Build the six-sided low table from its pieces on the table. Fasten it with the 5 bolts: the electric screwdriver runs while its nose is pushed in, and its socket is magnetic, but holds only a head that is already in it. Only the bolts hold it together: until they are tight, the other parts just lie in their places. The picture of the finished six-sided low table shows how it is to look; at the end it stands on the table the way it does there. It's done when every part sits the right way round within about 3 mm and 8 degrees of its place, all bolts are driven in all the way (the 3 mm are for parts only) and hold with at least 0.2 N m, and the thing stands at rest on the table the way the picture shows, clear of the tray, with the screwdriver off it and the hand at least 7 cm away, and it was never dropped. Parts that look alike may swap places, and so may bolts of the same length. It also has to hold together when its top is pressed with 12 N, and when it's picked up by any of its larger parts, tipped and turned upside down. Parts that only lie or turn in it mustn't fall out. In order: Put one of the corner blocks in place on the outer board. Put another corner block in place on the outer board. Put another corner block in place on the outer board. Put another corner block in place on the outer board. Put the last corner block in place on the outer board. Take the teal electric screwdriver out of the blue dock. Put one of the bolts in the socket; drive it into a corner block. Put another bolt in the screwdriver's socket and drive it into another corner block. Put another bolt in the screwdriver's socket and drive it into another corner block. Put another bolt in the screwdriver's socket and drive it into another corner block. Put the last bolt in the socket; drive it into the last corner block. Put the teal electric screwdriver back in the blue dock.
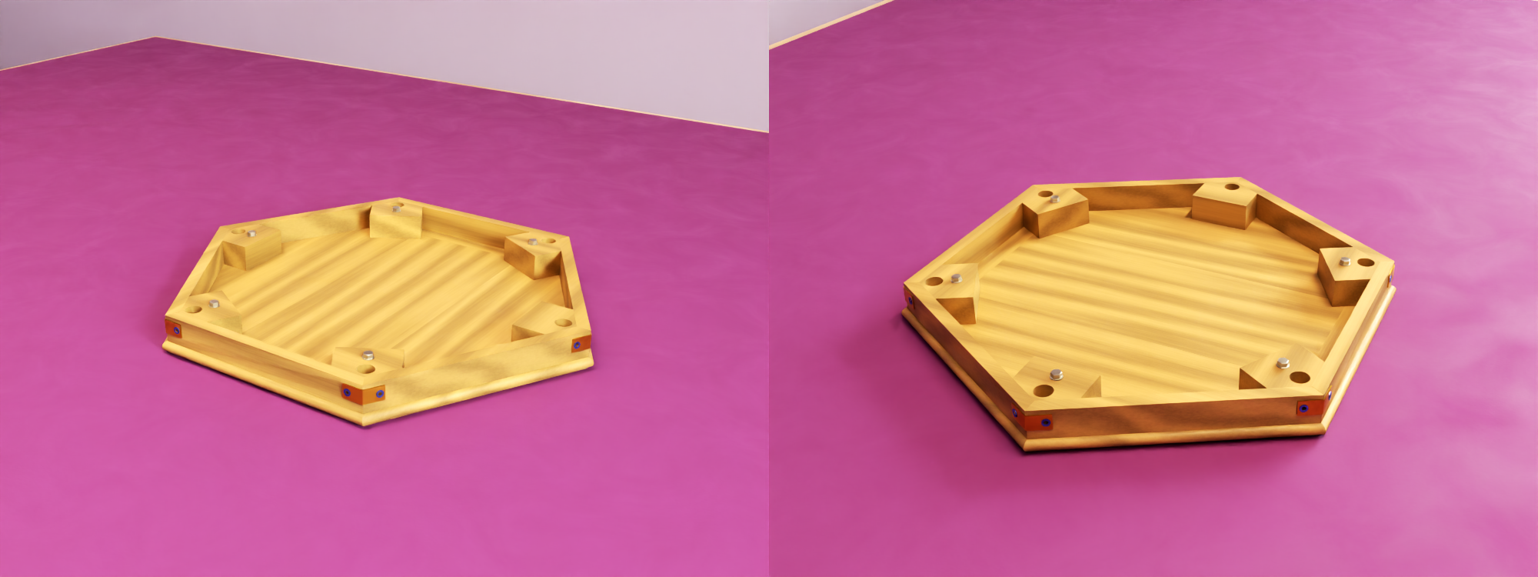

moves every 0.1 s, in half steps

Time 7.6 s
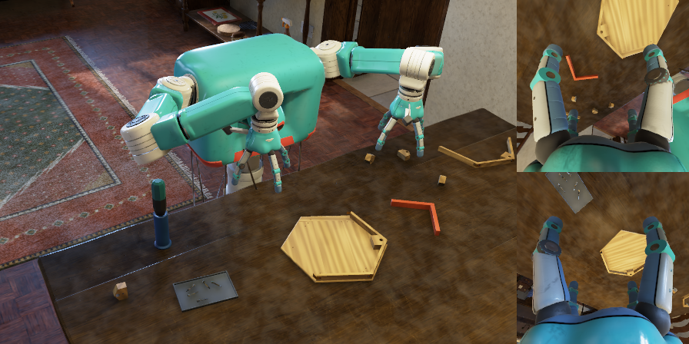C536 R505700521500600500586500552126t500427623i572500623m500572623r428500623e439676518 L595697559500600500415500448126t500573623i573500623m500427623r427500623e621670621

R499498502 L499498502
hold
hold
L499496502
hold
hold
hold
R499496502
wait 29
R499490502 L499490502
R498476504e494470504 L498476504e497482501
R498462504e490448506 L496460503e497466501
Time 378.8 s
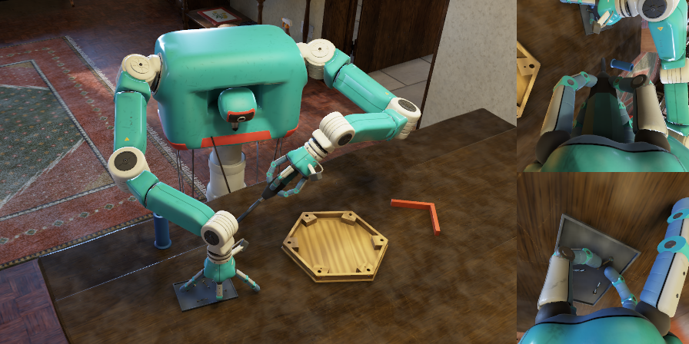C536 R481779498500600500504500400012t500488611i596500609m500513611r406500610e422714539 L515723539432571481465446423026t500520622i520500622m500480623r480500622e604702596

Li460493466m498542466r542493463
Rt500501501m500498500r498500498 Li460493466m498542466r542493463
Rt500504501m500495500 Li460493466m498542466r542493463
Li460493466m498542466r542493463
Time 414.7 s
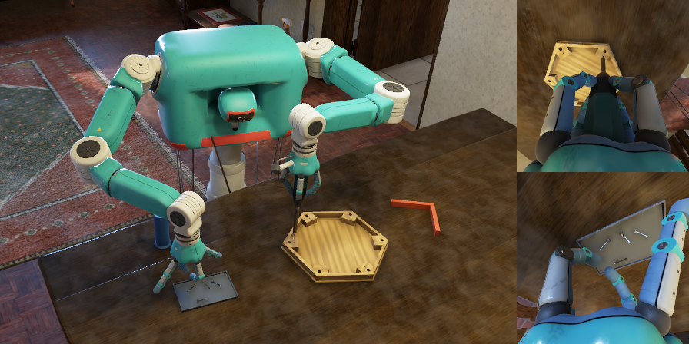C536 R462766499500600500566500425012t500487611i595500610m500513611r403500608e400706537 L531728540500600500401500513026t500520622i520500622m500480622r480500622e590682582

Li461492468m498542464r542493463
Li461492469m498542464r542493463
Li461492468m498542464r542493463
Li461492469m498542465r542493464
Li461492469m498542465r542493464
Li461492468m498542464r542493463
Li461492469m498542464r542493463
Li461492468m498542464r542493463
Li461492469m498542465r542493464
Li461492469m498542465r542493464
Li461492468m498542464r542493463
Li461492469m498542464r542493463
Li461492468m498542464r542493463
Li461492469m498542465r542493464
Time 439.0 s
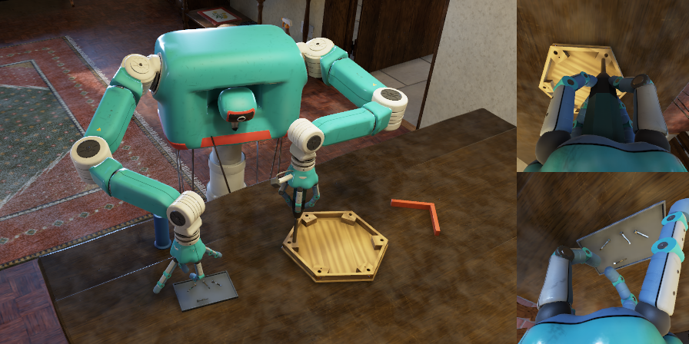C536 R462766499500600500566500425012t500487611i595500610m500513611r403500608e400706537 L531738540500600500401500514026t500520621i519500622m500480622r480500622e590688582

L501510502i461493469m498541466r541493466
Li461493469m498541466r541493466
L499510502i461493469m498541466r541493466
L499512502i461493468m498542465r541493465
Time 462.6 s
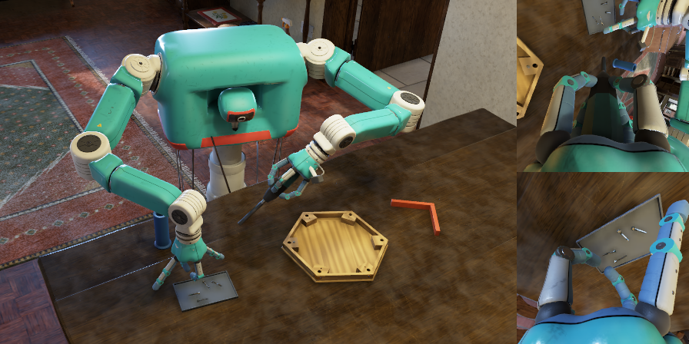C536 R462765499500600499559500420012t500487611i592500612m500512611r404500609e400701536 L516726539433571481465447423026t500520621i519500622m500480622r480500622e606697597

Ri502500498 Li460498467r541498466
Li460498467r541498466
Li460498467r541498466
Ri502500498 Li460498467r541498466
R500498500500506500500i502500498 Li460498467r541498466
R502498494500522500500i502500498 Li460498467r541498466
R503498488500534500500 Li460498467r541498466
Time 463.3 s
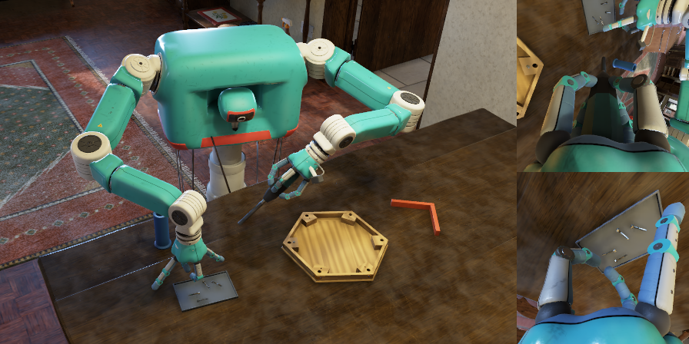C536 R462765499500600500553500415012t500487611i590500614m500512611r404500609e401702536 L516726539433571481465447423026t500520621i519500622m500480622r480500622e606697597

R502498486500540500500 Lt500472482i460498467r541498466
R504500487500538500500i504500497 Li460498467r541498466
R503498488500532500500 Li460498467r541498466
R502498492500524500500 Li460498467r541498466
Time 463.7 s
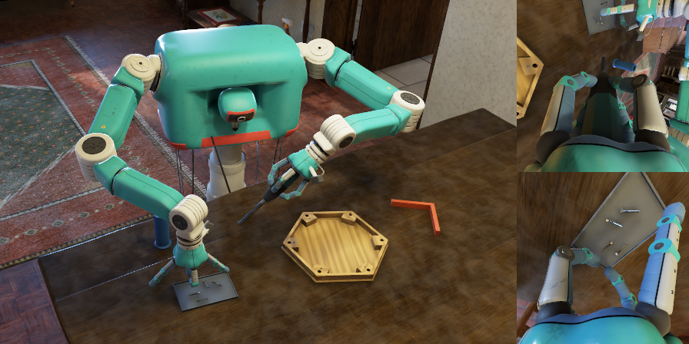C536 R463766496500600500530500405012t500487611i591500613m500512611r404500609e404702536 L516726539433571481465447423026t500520621i519500622m500480622r480500622e606697597

R501498498500512500500i503500497 Li460498467r541498466
Ri503500497 Li460498467r541498466
R499496502i503500497 Li460498467r541498466
Ri502500498 Li460498467r541498466
Li460498467r541498466
Li460498467r541498466
Ri504500496 Li460498467r541498466
Li460498467r541498466
Li460498467r541498466
Li460498467r541498466
Li460498467r541498465
Li460498467r541498465
Li460498467r541498466
Li460498467r541498466
Li460498467r541498466
Li460498467r541498465
Li460498467r541498465
Li460498467r541498465
Li460498467r541498466
Li460498467r541498466
Li460498467r541498466
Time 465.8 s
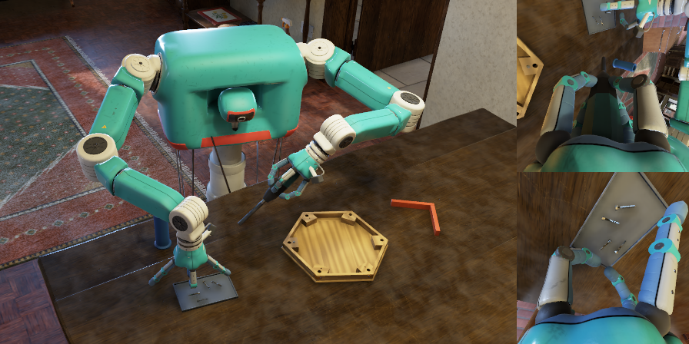C536 R463766495500600500523500403012t500487611i592500612m500512611r404500609e404702536 L516726539433571481465447423026t500520621i519500622m500480622r480500622e606697597

R499508502498502499500 L498490501i460498467r541498465
R500530500498506499500 L494484498500498500500i460498467r541498465
R500542500500508500500 L494482498i460498467r541498465
R500540500500506500500 Li460498467r541498466
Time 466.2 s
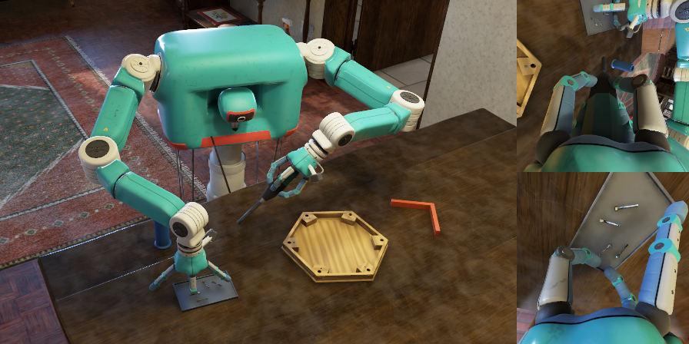C536 R463771495500600500520500402012t500487611i592500612m500512611r404500609e405705536 L516724539433571481466447423026t500520621i519500622m500480622r480500622e605696596

R501532502498504499500 Li460498467r541498466
R501526504498504499500 Li460498467r541498466
R499516502 Li460498467r541498465
R499506502500502500500 Li460498467r541498465
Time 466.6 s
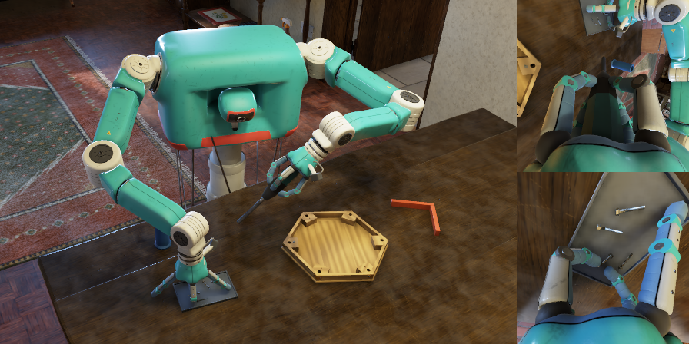C536 R464778495500600499517499401012t500487611i592500612m500512611r404500609e407708537 L516724538433571481466447422026t500520621i519500622m500480622r480500622e605696596

Li460498467r541498465
Li460498467r541498466
Li460498467r541498466
Li460498467r541498466
R499498502 Li460498467r541498465
R499500502 Li460498467r541498465
R499502502 Li460498467r541498466
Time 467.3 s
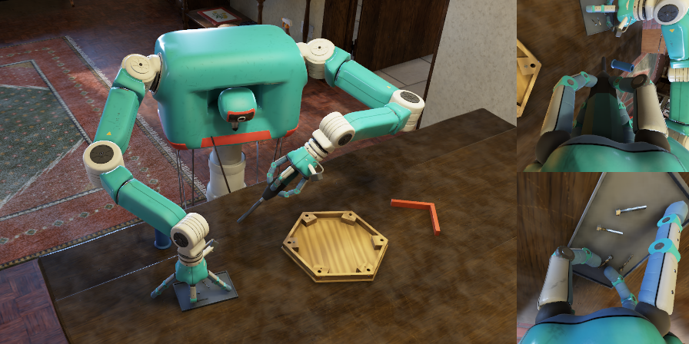C536 R464779495500600499516499401012t500487611i592500612m500512611r404500609e407709537 L516724538433571481466447422026t500520621i519500622m500480622r480500622e605696596

R499502502 Li460498467r541498466
R499502502 Li460498467r541498466
R499502502i504500496 Li460498467r541498465
R499502502i505500496 Li460498467r541498465
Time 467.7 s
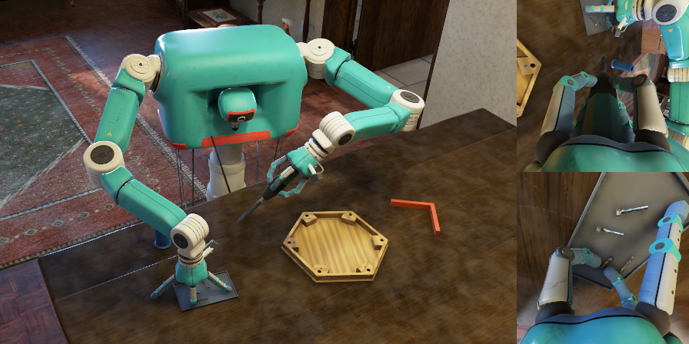C536 R464780495500600499516499401011t500488611i593500612m500512611r404500609e407709537 L516724539433571481466447423026t500520621i519500622m500480622r480500622e605696596

Rt500505500i504500496m500495500 Li460498467r541498465
R499502502i503500497 Li460498467r541498465
R499502502 Li460498467r541498465
Rt500504501m500496501 Li460498467r541498465
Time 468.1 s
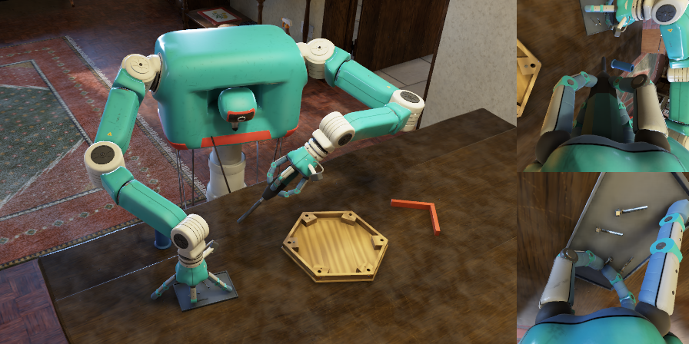C536 R464780495500600499516499401001t500493610i594500611m500507610r404500609e407709537 L516724539433571481466447422026t500520621i519500622m500480622r480500622e605696596

Rt500504501m500496501 Li460498467m500542463r541498465
Rt500504501m500496501 Li460498467r541498465
Rt500500499m500498498 Li460498467r541498465
Rt500502497i501500499m500495495r503500503e501492496 Li460498467r541498465
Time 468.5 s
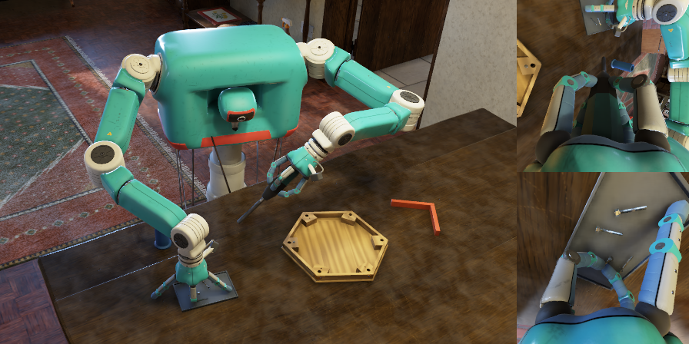C536 R464780495500600499516499401000t500494611i593500611m500506611r404500609e407709537 L516724539433571481466447423026t500520621i519500622m500480622r480500622e605696596

Ri499500500r505500504 Li460498467r541498465
Rt500502498i498500501m500496497r505500504 Li460498467r541498465
Rt500501499i498500502r504500503 Li460498467r541498465
Rt500502499i498500502r505500504 Li460498467r541498465
Ri497500502m500495497r505500504 Li460498467r541498465
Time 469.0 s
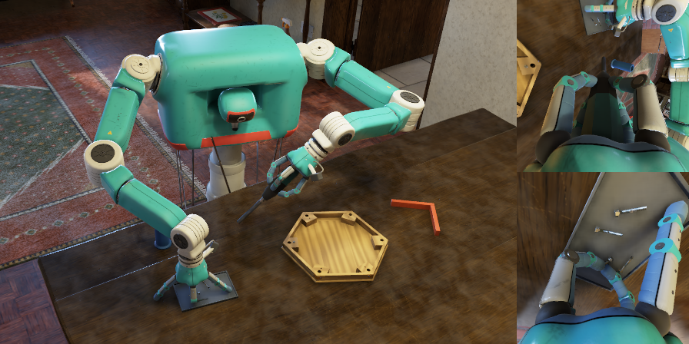C536 R464780495501600499516499401000t500494610i592500612m500506610r409500613e407708537 L516724539433571481466447422026t500520621i519500622m500480622r480500622e605696596

Rt500503498i495500503m500494496r505500504 Li460498467r541498465
Rt500504498i494500504m500493495r505500504 Li460498467r541498465
Li460498467r541498465
Li460498467r541498465
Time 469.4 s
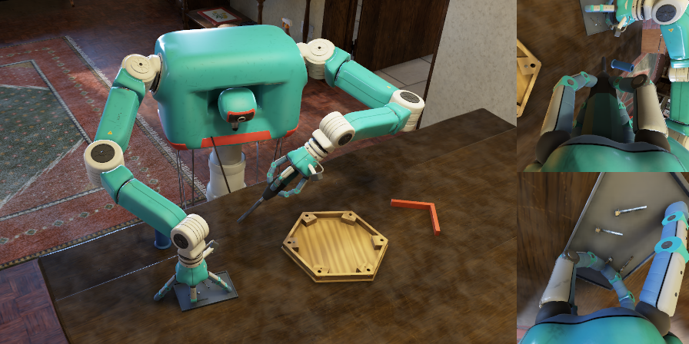C536 R464780494500600499516499401000t500495610i592500612m500506610r411500614e407708537 L516724539433571481466447423026t500520621i519500622m500480622r480500622e605696596

Li460498467r541498465
Li460498467r541498465
Rr504500503 Li460497467r541498465
Li460497467r541498465
Li460497467r541498465
Li460497467r541498465
R499498504t500504497m500492494 Li460497467r541498465
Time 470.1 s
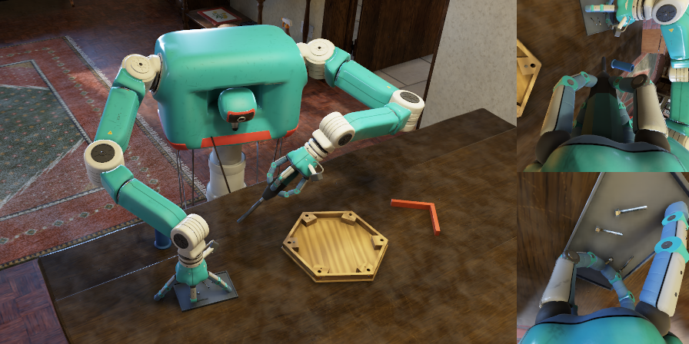C536 R464780494500600499516499401000t500495610i592500612m500506610r411500615e407708537 L516724539433571481466447422026t500520621i519500622m500480622r480500622e605696596

R499492504 Li460497467r541498465
R498484501i495500504 Li460497467r541498465
R498474499i494500504 L499494502i460497467r541498465
R499458502i494500504m500492494 Li460497467r541498465
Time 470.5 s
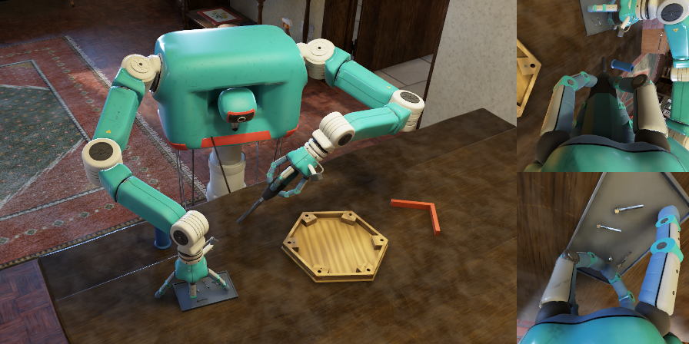C536 R464776495500600500516500401000t500495610i586500616m500506610r415500617e406706536 L516724538433571481466447422026t500520621i519500622m500480622r480500622e605696596

R500440508501498498500i494500503 Li460497467r541498465
R497438530503492484500i494500503 Li460497467r541498465
R496450563504486464500i494500503 Li460497467r541498465
R495462588506480452500i494500503 Li460497467r541498465
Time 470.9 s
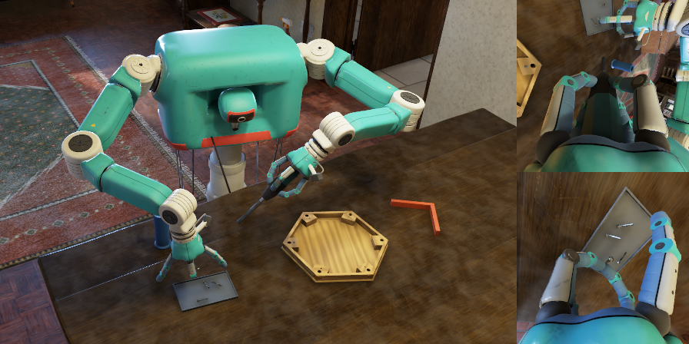C536 R464765501513599501522498402000t500495610i580500620m500506610r415500617e395702538 L516724538433571481466447422026t500520621i519500622m500480622r480500622e605696596

R495468596508478446500 Li460497467r541498465
R495472594508476444500 Li460497467r541497465
R498474593506476443500 Li460497467r541497465
R513476585505478447500 Li460497467r541497465
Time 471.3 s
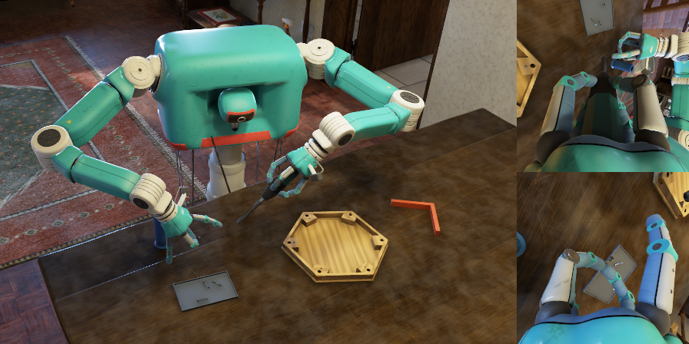C536 R464759522551585511537491407000t500495610i576500622m500505610r415500617e373706549 L515724538433571481466447422026t500520621i519500622m500480622r480500622e605696596

R537480573505482454500 Li460497467r541497465
R559482548505488470500 Li460497467r541497465
R573486521504494487500 Li460497467r541497465
R570490502 Li460497467r541497465
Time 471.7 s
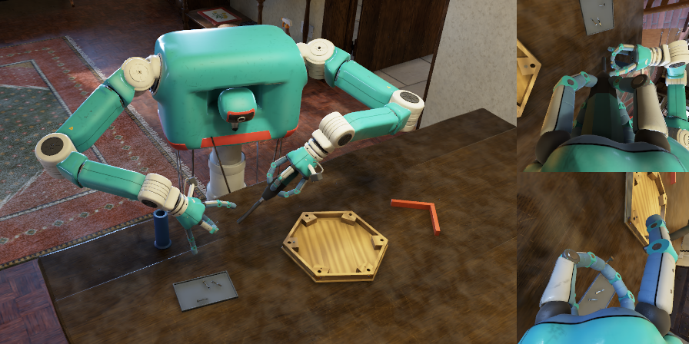C536 R478755533568571520542484411000t500495610i575500622m500505610r415500617e373713552 L516724538433571481466447422026t500520621i519500622m500480622r480500622e605696596

R554492493 Li460497467r541497465
R539492488 Li460497467r541497465
R529492488 Li460497467r541497465
R517494491 Li460497467r541497465
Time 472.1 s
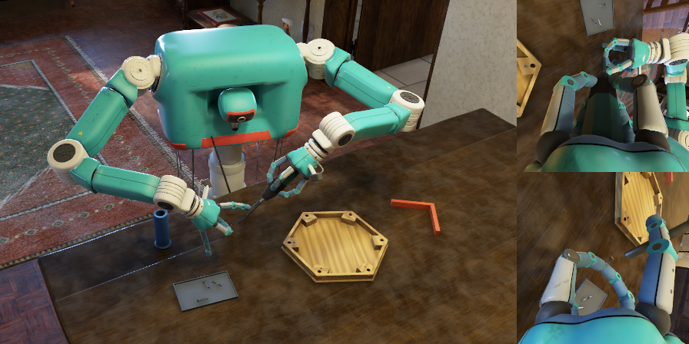C536 R486755531568571520543485411000t500495610i575500622m500505610r415500617e382715547 L516724538433571481466447422026t500520621i519500622m500480622r480500622e605696596

R507496496498500499500 Li460497467r541497465
Li460497467r541497465
Li460497467r541497465
Li460497467r541497465
Li460497467r541497465
Li460497467r541497465
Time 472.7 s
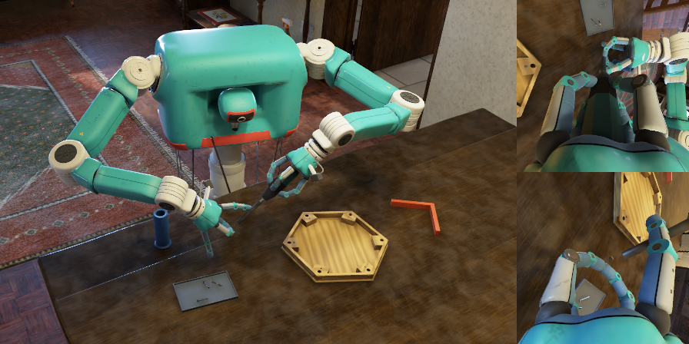C536 R487755530568571520542484411000t500495610i575500622m500505610r415500617e383715547 L516724538433571481466447422026t500520621i519500622m500480622r480500622e605696596

Li460497467r541497465
Li460497467r541497465
Li460497467r541497465
Li460497467r541497465
Li460497467r541497465
Li460497467r541497465
Li460497467r541497465
Li460497467r541497465
Li460497467r541497465
Li460497467r541497465
Li460497467r541497465
Li460497467m500542462r541497465
Li460497467r541497465
Li460497467r541497465
Li460497467r541497465
Li460497467r541497465
Li460497467r541497465
Li460497467r541497465
Li460497467r541497465
Li460497467r541497465
Li460497467r541497465
Li460497467r541497465
Li460497467r541497465
Li460497467r541497465
Li460497467r541497465
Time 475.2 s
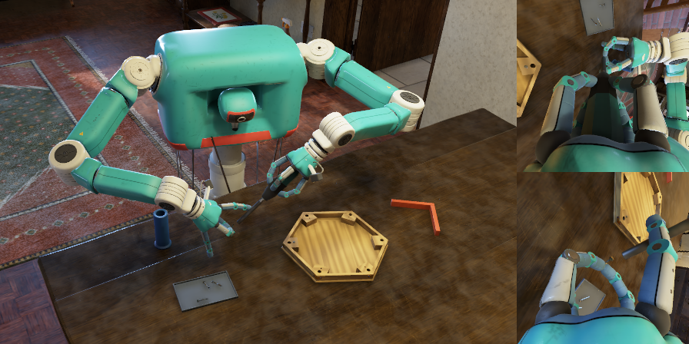C536 R487755530568571520542484411000t500495610i575500622m500505610r415500617e383715547 L516724538433571481466447422026t500520621i519500622m500480622r480500622e605696596

Li460497467r541497465
Li460497467r541497465
Li460497467r541497465
Li460497467r541497465
Li460497467r541497465
Li460497467r541497465
Li460497467r541497465
Li460497467r541497465
Li460497467r541497465
Li460497467r541497465
Li460497467r541497465
Li460497467r541497465
Li460497467r541497465
Li460497467r541497465
Li460497467r541497465
Li460497467r541497465
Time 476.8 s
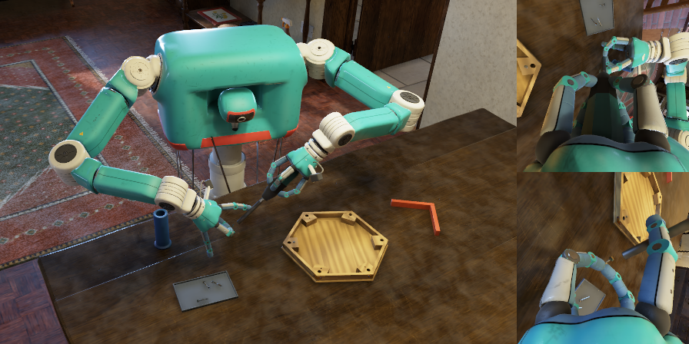C536 R487755530568571520542484411000t500495610i575500622m500505610r415500617e383715547 L516724538433571481466447422026t500520621i519500622m500480622r480500622e605696596

Li460497467r541497465
Li460497467r541497465
Li460497467r541497465
Li460497467r541497465
Li460497467r541497465
Li460497467r541497465
Li460497467r541497465
Li460497467r541497465
Li460497467r541497465
Li460497467r541497465
Lt500473483i460497467r541497465
Li460497467r541497465
Li460497467r541497465
Li460497467r541497465
Li460497467r541497465
Li460497467r541497465
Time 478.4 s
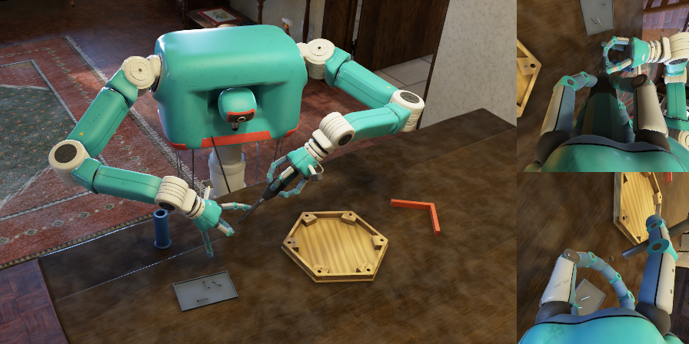C536 R487755530568571520542484411000t500495610i575500622m500505610r415500617e383715547 L516724538433571481466447422026t500520621i519500622m500480622r480500622e605696596

Li460497467r541497465
Li460497467r541497465
Li460497467r541497465
Li460497467r541497465
Li460497467r541497465
Li460497467r541497465
Li460497467r541497465
Li460497467r541497465
Li460497467r541497465
Li460497467r541497465
Li460497467r541497465
Li460497467r541497465
Li460497467r541497465
Li460497467r541497465
Li460497467r541497465
Li460497467r541497465
L495498503i460497467r541497465
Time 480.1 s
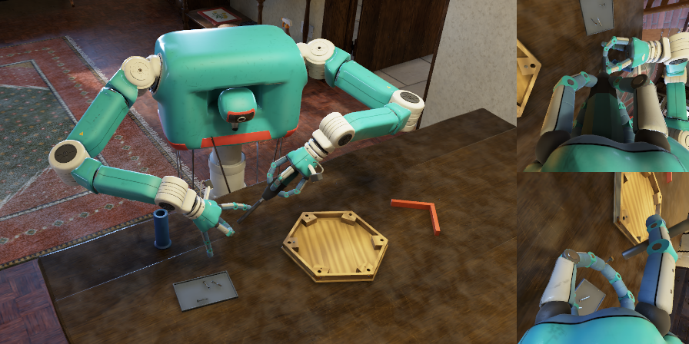C536 R487755530568571520542484411000t500495610i575500622m500505610r415500617e383715547 L516724538433571481466447422026t500520621i519500622m500480622r480500622e605696596

L488502505i460497467r541497465
L486502504i460497467r541497465
L491500502i460497467r541497465
R499494502 L494500500i460497467r541497465
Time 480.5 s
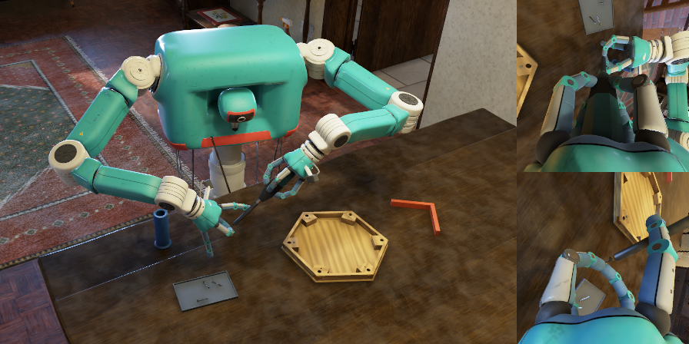C536 R487755530568571520542484411000t500495610i575500622m500505610r415500617e383715547 L513725539433571481466447422026t500520621i519500622m500480622r480500622e604697595

L496500501498500499500i460497467r541497465
L496498501487512496500i460497467r541497465
L495498503471530492500i460497467r541497465
L497496503462540489500i460497467r541497465
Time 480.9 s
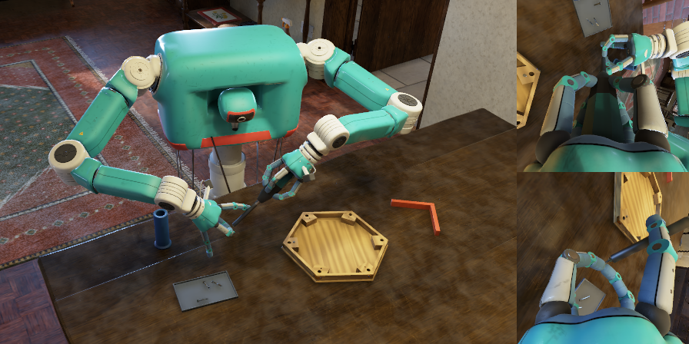C536 R486755530568571520542484411000t500495610i575500622m500505610r415500617e383715547 L512726538433572480456440433026t500520621i519500622m500480622r480500622e604698595

L498494506458544488500i460497467r541497465
Rt500505496 L498494506454546487500i460497467r541497465
L498496506452548486500i460497467r541497465
L498496508452552486500i460497467r541497465
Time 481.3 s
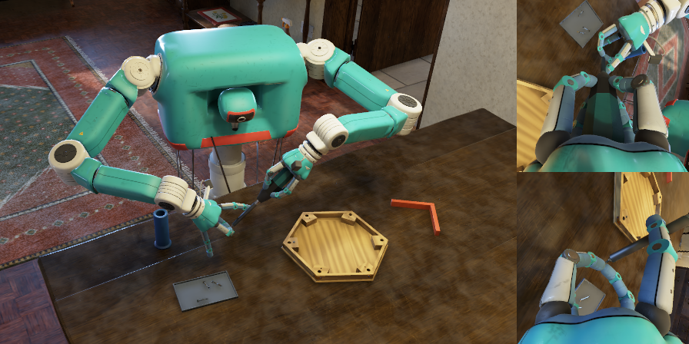C536 R486754530568571520543484411000t500495610i575500622m500505610r415500617e383715547 L512726539433572479433430475026t500520621i519500622m500480622r480500622e604698595

L496496505450552485500i460497467r541497465
L497496503452550486500i460497467r541497465
L499496504458544488500i460497467m500542463r541497465
L498496501488512499500i460497467r541497465
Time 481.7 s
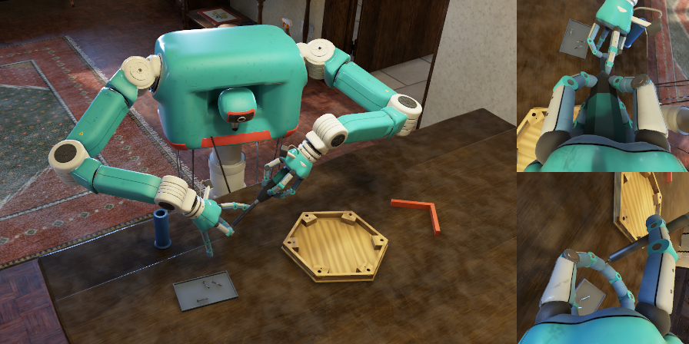C536 R486754530568571520543484411000t500495610i575500622m500506610r415500617e383715547 L512726540433571479426438526026t500520621i519500622m500480622r480500622e604699595

L498496499526474510500i460497467m500542462r541497465
L499494498550452515500i460497468r541497465
L499494498556444516500i460497467r541497465
R499496502 L500496500556442516500i460497467r541497465
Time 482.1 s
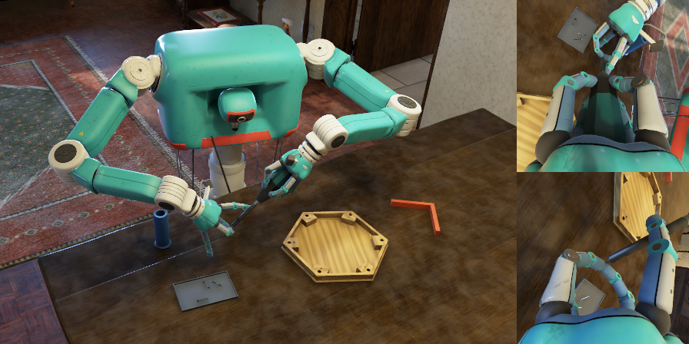C536 R486754530568571520542484411000t500495610i575500622m500506610r415500617e383715547 L512726539433571480430430484026t500520621i519500622m500480622r480500622e603699595

L500496500556444516500i460497467r541497465
L500496500553444518500i460497468r541497465
L499496502548448514500i460497468r541497465
L501496502517482505500i460497467r541497465
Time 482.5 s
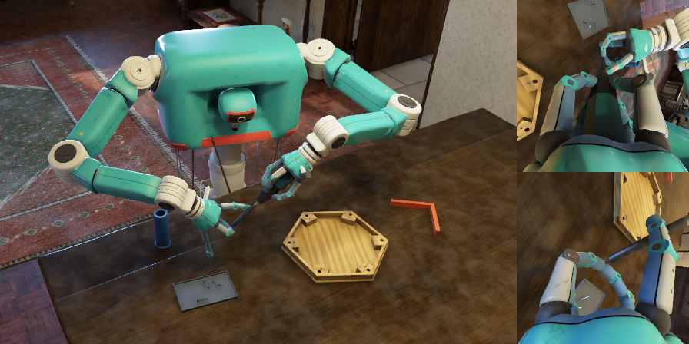C536 R486755530568571520542484411000t500494610i575500622m500506610r415500617e383715547 L512726539433571480456440433026t500520621i519500622m500480622r480500622e603699595

L501494502481520494500i460497467r541497465
L499494502462540489500i460497467r541497465
L499494502458544488500i460497467r541497465e500496500
L499494502485516496500i460497467r541497465
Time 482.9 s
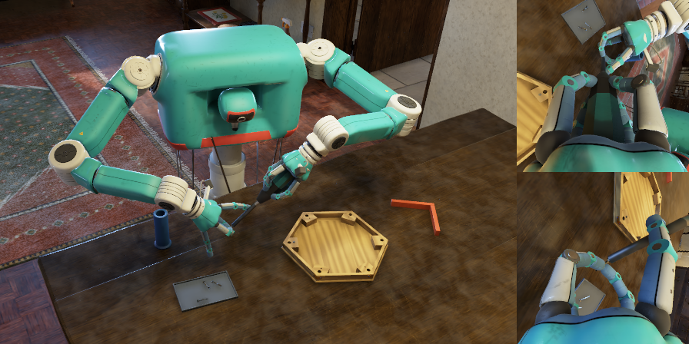C536 R486754530568571520542484411000t500494610i575500622m500506610r415500617e383715547 L512726539433571480440432459026t500520621i519500622m500480622r480500622e603699595

L499494502517482505500i460497467r541497465
L499496502523476507500i460497467r541497465
L499494502i460497467r541497465
Li460497467r541497465
